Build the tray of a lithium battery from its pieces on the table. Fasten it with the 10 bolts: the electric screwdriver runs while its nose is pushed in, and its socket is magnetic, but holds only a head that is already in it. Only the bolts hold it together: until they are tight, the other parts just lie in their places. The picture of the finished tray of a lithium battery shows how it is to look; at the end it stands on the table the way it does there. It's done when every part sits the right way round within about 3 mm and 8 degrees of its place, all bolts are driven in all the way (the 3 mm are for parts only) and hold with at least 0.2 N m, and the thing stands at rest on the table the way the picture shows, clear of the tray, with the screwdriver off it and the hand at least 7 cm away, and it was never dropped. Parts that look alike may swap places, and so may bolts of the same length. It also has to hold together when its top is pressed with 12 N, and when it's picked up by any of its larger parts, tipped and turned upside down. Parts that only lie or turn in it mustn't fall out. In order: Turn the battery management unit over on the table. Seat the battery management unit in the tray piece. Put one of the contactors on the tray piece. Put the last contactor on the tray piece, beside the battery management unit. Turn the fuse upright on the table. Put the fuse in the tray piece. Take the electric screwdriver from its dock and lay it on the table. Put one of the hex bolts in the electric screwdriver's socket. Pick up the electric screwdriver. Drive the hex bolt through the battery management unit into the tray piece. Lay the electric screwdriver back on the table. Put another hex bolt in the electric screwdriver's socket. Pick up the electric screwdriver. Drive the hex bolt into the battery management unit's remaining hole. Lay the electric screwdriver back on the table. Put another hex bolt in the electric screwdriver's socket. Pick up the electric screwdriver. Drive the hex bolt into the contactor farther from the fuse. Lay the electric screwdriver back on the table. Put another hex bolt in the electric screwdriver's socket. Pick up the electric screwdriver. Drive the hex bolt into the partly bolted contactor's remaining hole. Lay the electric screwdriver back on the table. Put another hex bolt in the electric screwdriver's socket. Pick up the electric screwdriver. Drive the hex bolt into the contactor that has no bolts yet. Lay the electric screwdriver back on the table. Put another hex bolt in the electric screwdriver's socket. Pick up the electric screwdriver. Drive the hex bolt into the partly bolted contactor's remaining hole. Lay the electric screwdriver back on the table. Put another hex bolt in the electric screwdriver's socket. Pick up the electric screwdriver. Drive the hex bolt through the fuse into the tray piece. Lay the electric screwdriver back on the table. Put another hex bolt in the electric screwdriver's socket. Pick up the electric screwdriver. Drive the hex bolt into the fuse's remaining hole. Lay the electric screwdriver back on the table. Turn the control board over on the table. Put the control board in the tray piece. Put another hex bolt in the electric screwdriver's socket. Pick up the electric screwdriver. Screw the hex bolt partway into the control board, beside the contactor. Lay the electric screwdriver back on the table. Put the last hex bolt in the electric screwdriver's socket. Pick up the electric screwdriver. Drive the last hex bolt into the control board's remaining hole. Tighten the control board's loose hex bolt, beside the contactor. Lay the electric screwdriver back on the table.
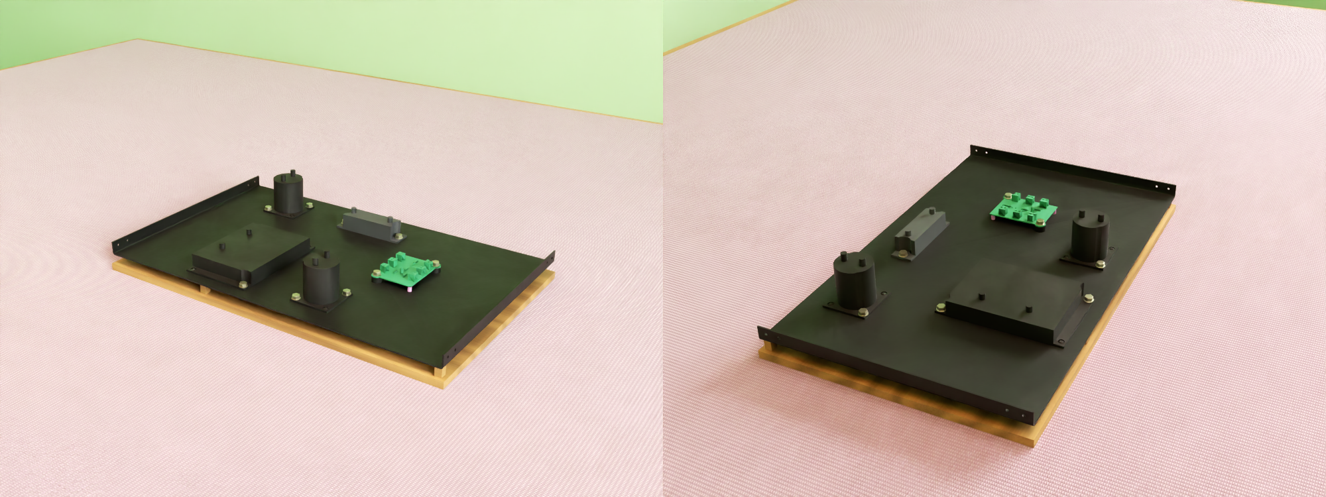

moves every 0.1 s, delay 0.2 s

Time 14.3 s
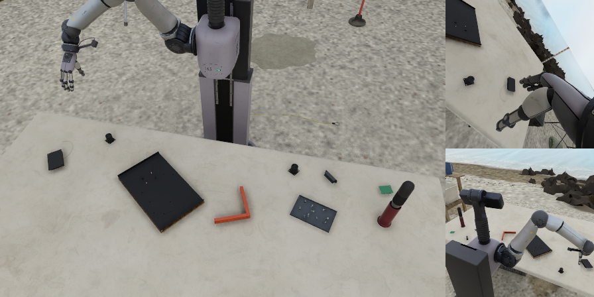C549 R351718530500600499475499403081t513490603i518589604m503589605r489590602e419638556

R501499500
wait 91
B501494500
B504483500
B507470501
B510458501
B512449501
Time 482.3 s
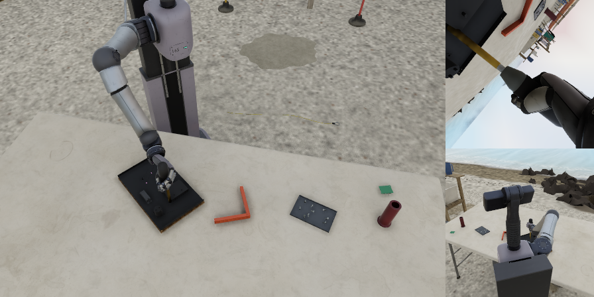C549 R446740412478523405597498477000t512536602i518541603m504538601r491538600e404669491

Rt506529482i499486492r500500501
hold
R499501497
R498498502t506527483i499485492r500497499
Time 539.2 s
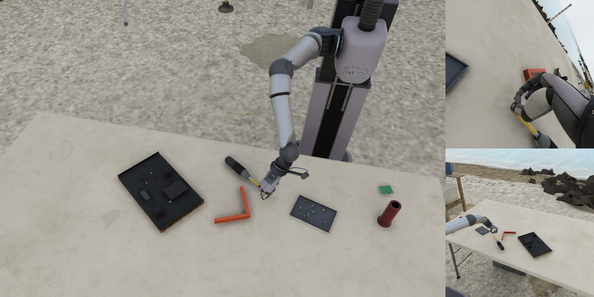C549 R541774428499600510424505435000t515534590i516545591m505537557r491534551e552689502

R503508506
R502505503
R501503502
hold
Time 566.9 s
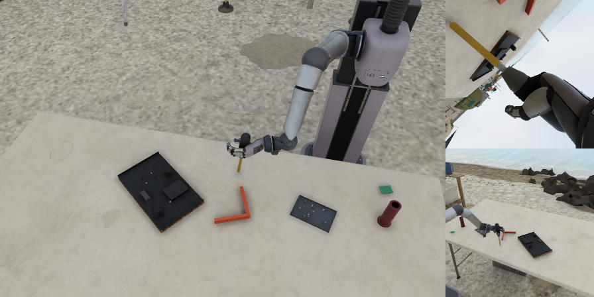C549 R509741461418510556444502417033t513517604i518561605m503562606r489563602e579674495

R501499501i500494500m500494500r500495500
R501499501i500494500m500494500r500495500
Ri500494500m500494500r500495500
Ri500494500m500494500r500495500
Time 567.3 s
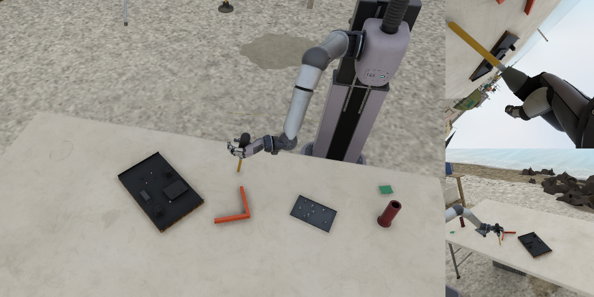C549 R509741461418510556444501417026t513517604i518555606m503555606r489557602e579674495

Ri500494500m500494500r500495500
Ri500494500m500494500r500495500
Ri500494500m500494500r500495500
Ri500494499m500494499r500495500
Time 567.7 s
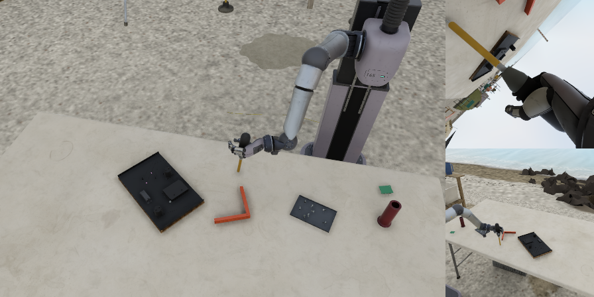C549 R509741461418510556444501417018t513517604i518548606m503547606r489550602e579674495

Rt500510499i500496498m500498499r500492500
Rt500511498m500500498
Rt501514498i500496499m501498499r500493500
Ri499495499
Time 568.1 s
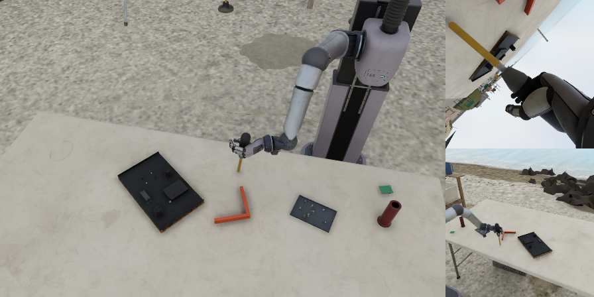C549 R509741461418510556444501417007t513523604i518542604m503543605r489543603e579674495

Ri499493498m500497500
Rt500505499i499491497m500497499
Rt500506498i500491496
Rt500507498m500498499
Rt500508498i499491496
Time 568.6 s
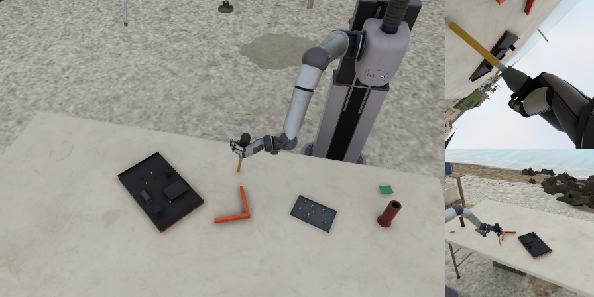C549 R509741461418510556444501417000t513528603i517541605m504540604r489539603e579674495

Rt500508498
Rt501509498i498492497
Rt501509497i498490495m500499499
Rt501509497i499489495m500498499
Rt501510497i498488494
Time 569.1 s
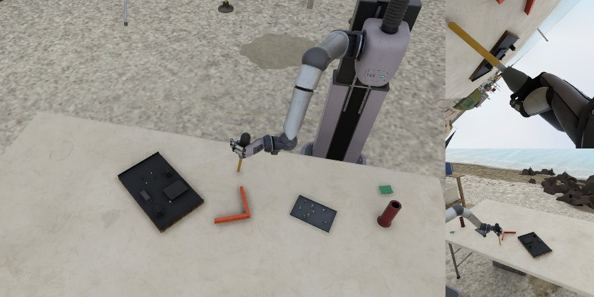C549 R509741461418510556444501417000t513531602i518540604m504538603r489539602e579674495

Rt501511497
Rt502511496i500488494
Rt502512496i499487494m501498499
Rt502513495i499487493
Rt502513495i499486493
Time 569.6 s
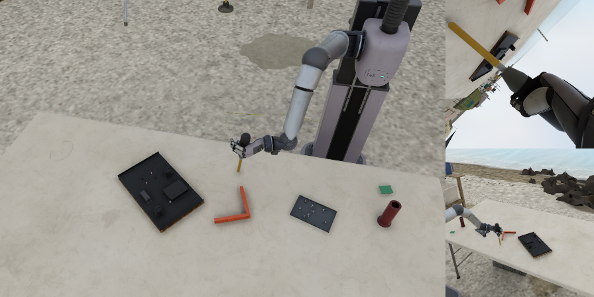C549 R509741461418510556444501417000t513532601i517540604m504537603r489539602e579674495

Rt502514495i498485492m500497498
Rt502515494
Rt502516494i498484492
Rt502516493i498484491m500497498
Rt502517493i498483490
Ri498482490m500496498
Rt503518492i498482490
Rt503519491i498482489
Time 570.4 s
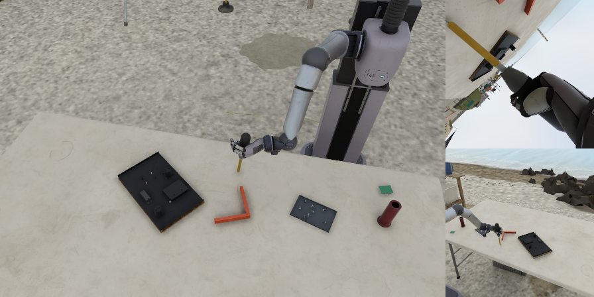C549 R509741461418510556444501417000t513534601i517539604m504537602r489539602e579674495

Rt503520491i498481488m500496497
Ri498480488
Rt504522489i497478487m500493496
Rm500493497
Rt504522490
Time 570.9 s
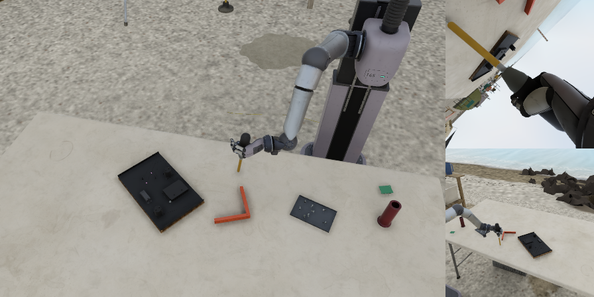C549 R509741461418510556444501417000t512534600i517539604m505537602r489539602e579674495

Rt503521490i497479488
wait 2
Rt503521491
Ri497478487
Rt503520491
hold
Ri497478487
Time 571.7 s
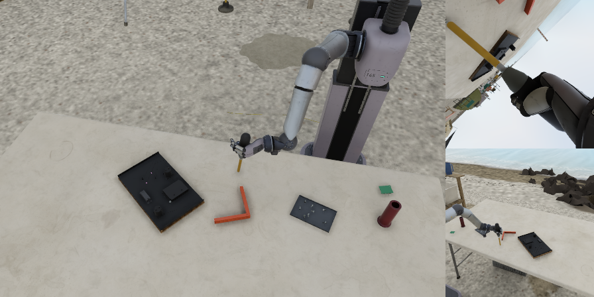C549 R509741461418510556444501417000t513535600i518540604m504534602r489539602e579674495

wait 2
R501495501
R501479501
R501461501
R500447500i497477487
R500447501
R500463501t503520491
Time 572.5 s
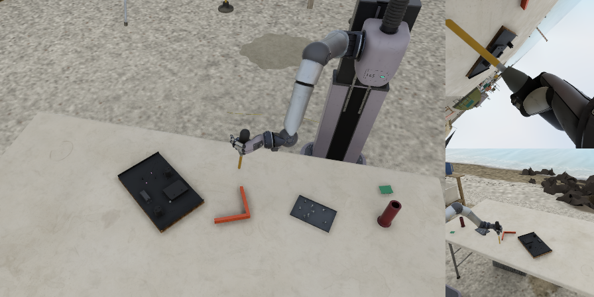C549 R508731461417510556444501417000t513535600i518540605m504534602r489539602e579666498

R500481501t503519492i497475485
R501493500
hold
hold
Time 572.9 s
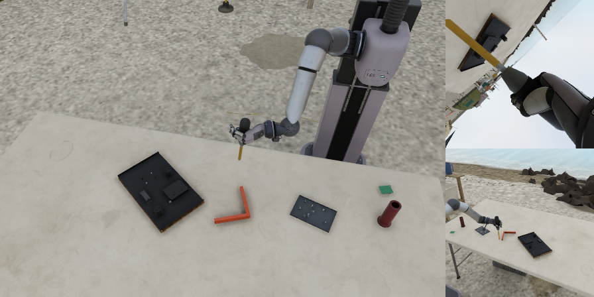C549 R508722461417510556444501417000t513535600i518540604m504534602r489539602e580660500

hold
hold
B502497500
B506490500
B512480500
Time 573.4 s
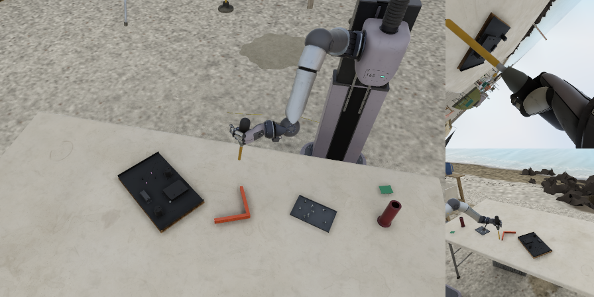C549 R508722461418510556444501417000t513535600i518540604m504534602r489539602e580660500

B519469499
Ri497476485 B524460499
B528453499
Rt502519492 B531449499
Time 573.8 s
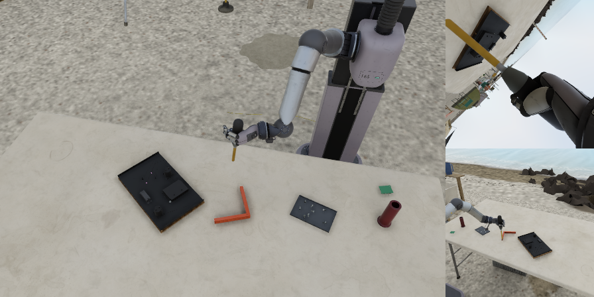C549 R497721458418509556444501417000t513535600i518540604m504534602r489539602e566660496

B533447499
B532447500
B531449500
B528454499
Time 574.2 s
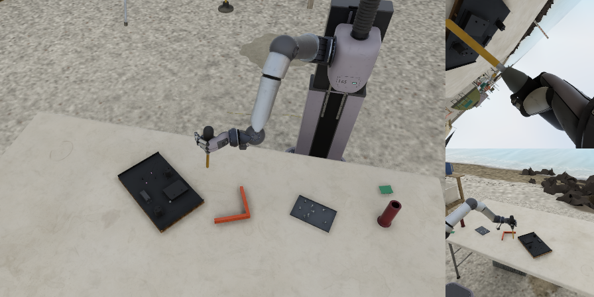C549 R470722450418510556444501417000t513535600i518539604m504534602r489539602e540660488

Ri497476485 B524461499
B518470500
B512479500
B506490500
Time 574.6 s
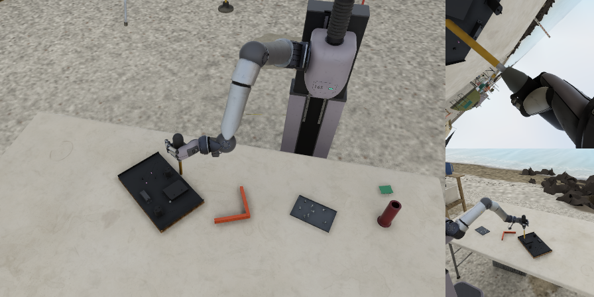C549 R450722444418510556444502417000t513535600i518539604m504534602r489539602e524660483

hold
hold
Rt503518493
Ri497475484
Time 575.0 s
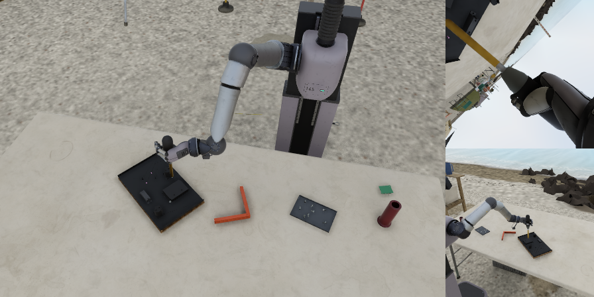C549 R445722443418510556444501417000t513535601i518539604m504534602r489539602e517660481

hold
hold
hold
hold
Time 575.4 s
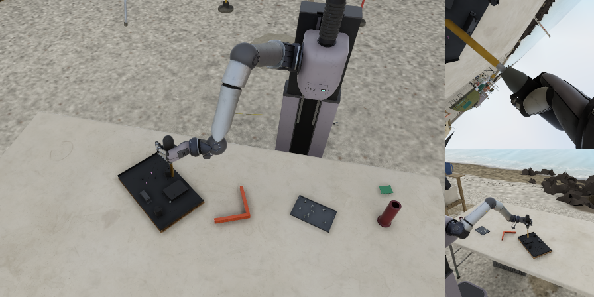C549 R445722442418510556444501417000t513534601i518539604m504533602r489539602e517660481

hold
hold
hold
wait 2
R502498502
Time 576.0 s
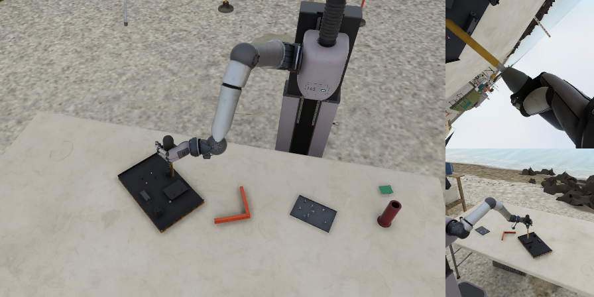C549 R445722442418510556444501417000t513534601i518539604m504533602r489539602e517660481

R503499512498500497500
R504500525496500494500t502518493
R505501535494500492500
R505502537494500491500i497474483
R504501527496500493500
